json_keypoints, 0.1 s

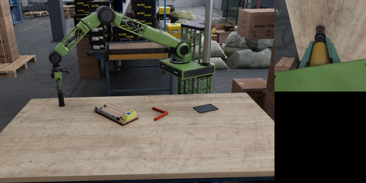R 1055 -76 134, -1 -1 -100, 9 100 -1, 34. Base. Camera 1345 1906 845, -39 -84 -37, -90 43 -3
{"arm": {"points": [1055.4, -75.0, 253.9, 1052.2, -102.5, 134.1, 1057.0, -48.8, 133.8]}, "base": [0.0, 0.0, 0.000]}

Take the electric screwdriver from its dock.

{"arm": {"points": [1055.4, -75.0, 265.9, 1052.6, -97.5, 146.1, 1056.5, -53.8, 145.8]}}
